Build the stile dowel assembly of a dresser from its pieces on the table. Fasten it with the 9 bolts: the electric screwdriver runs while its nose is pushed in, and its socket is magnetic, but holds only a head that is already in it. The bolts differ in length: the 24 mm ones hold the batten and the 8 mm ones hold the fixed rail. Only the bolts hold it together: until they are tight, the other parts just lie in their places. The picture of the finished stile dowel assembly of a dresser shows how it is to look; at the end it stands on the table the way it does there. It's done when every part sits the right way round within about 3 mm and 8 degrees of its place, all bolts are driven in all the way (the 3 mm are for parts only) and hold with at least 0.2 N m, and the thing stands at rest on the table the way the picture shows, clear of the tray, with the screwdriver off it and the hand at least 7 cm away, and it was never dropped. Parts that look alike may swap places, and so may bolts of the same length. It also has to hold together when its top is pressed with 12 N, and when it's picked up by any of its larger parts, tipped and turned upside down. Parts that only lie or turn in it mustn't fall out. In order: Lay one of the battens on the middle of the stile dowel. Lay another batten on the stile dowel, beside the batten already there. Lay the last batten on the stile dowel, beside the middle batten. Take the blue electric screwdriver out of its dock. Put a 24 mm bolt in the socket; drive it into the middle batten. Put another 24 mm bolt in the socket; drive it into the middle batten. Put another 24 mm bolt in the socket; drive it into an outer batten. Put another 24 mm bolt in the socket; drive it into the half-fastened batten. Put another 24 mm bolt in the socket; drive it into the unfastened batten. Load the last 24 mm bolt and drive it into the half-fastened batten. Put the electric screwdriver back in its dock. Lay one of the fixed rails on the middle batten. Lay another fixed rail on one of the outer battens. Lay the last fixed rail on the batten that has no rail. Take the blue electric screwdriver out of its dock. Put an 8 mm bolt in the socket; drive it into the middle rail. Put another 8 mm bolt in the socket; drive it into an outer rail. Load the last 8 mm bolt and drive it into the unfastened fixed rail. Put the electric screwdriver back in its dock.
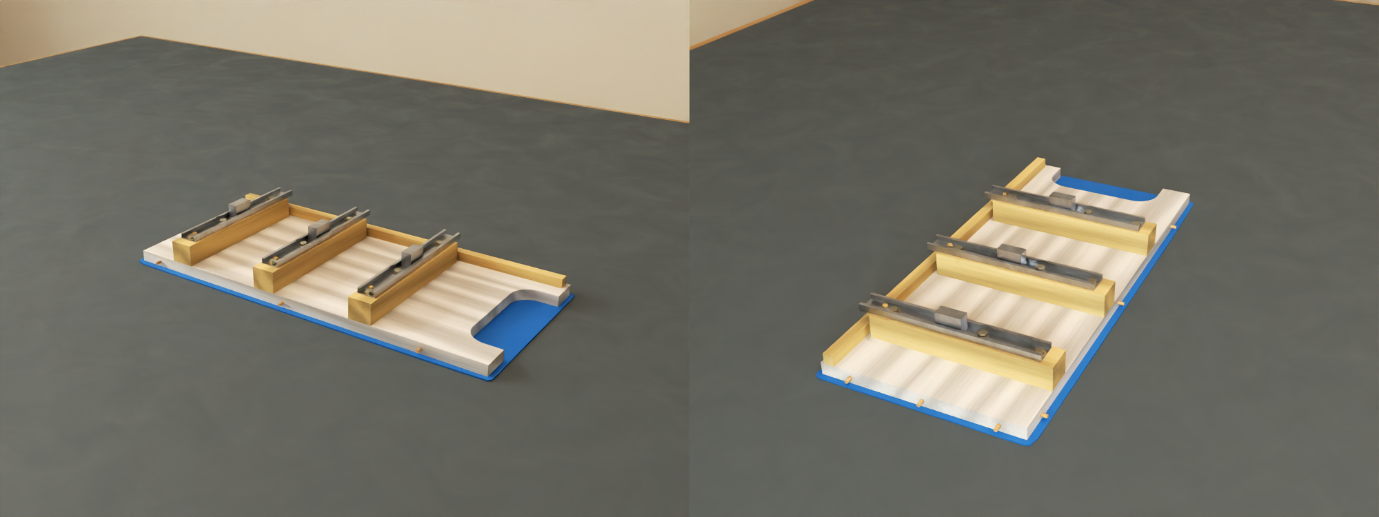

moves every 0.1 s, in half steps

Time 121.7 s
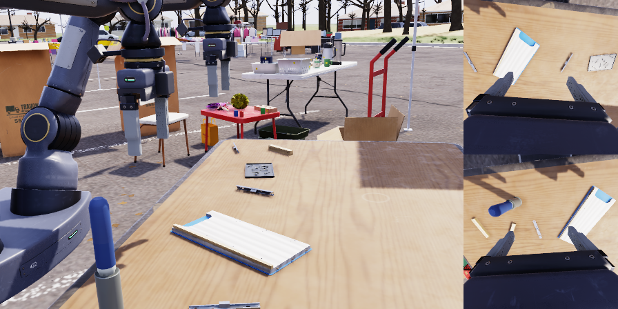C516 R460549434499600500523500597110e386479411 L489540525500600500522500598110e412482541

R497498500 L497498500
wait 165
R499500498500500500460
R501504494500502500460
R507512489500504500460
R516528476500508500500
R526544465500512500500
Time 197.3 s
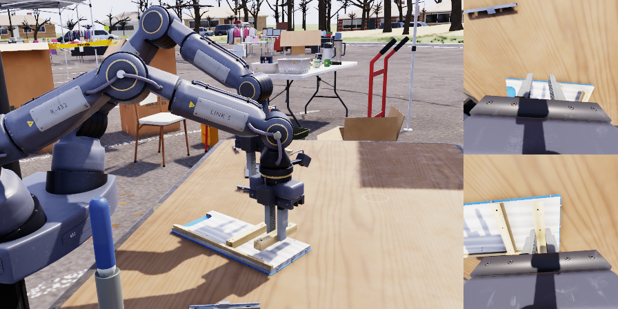C516 R517611467499600499572500431018e444524469 L511595516502600501572500431032e450499551

R497520500502502499500
R499520498
R499514498
R499510498
R499508498
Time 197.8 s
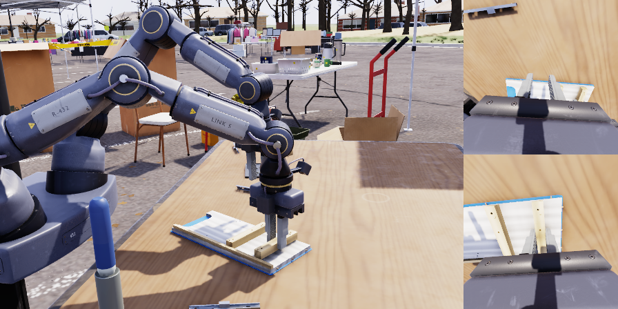C516 R517615467500600500571500430018e444526469 L511595516502600501572500431032e450499551

R496508498
R497504500
hold
R496502498
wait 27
R496502498498500501514
hold
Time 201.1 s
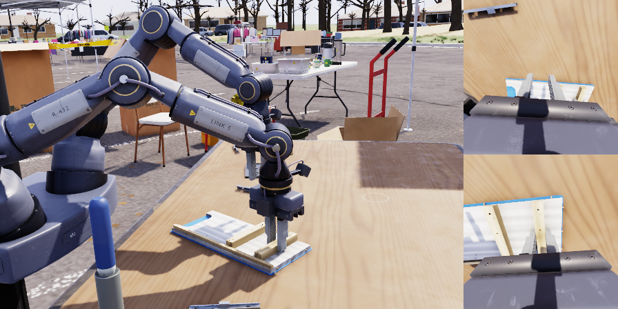C516 R517616467501600500571500430018e445526469 L511595516502600501572500431032e450499551

hold
hold
hold
hold
hold
R498494501
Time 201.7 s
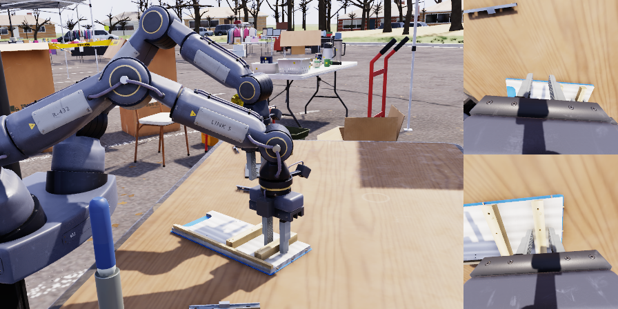C516 R517617466500600500571500430032e445526469 L511595516502600501572500431032e450499551

R498488501
R499474498
R497458497
R496448498
R497446500
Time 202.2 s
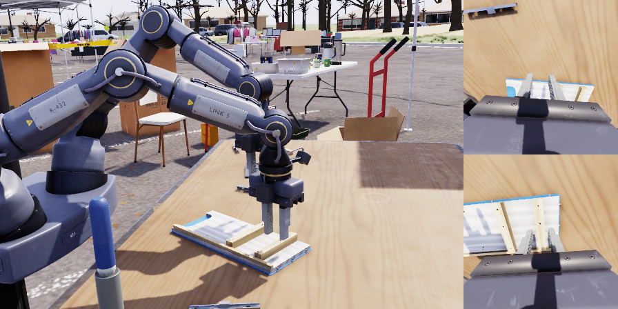C516 R517608466500600500571500430032e443522469 L511595516502600501572500431032e450499551

R498456501
R498468501
R497484500
hold
hold
R497498500
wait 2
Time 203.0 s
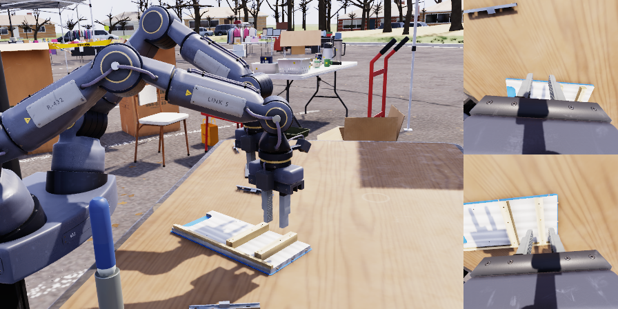C516 R517602466500600500571500430032e442520468 L511595516502600501572500431032e450499551

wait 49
B500501500
B500507500
B500516500
B500520500
B500513500
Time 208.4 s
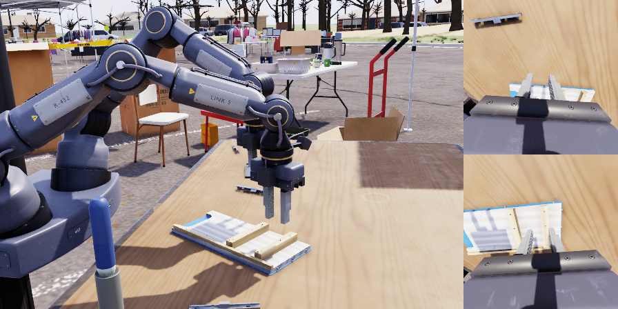C516 R518602473500600500571500430032e443519473 L513595522502600501572500431032e452499556

hold
B500501500
B500502500
B500504500
B500505500
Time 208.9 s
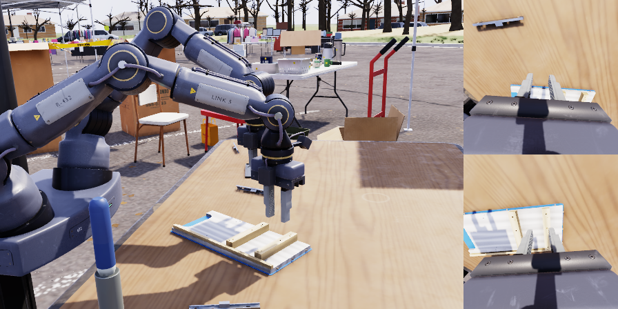C516 R519602474500600500571500430032e443519475 L513595523502600501572500431032e452499558

B500506500
B500507500
B500508500
B500509500
B500509500
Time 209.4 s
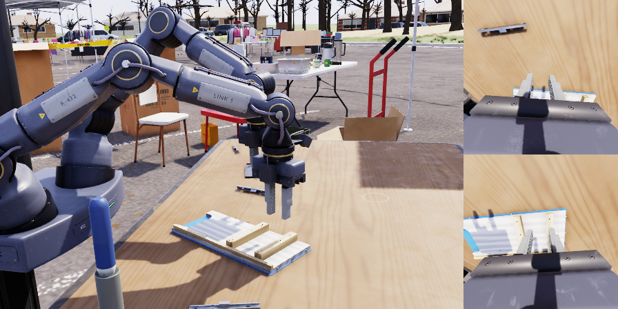C516 R519602477500600500571500430032e444520479 L514595526502600501572500431032e453499562

B500510500
B500510500
B500511500
B500511500
B500511500
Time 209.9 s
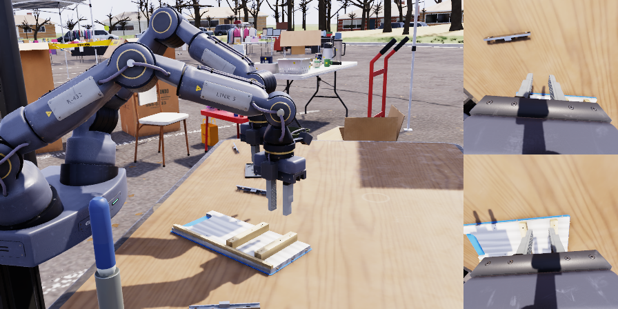C516 R521602483500600500571500430032e445520484 L515595532502600501572500431032e454499567

B500511500
B500511500
B500511500
B500511500
B500510500
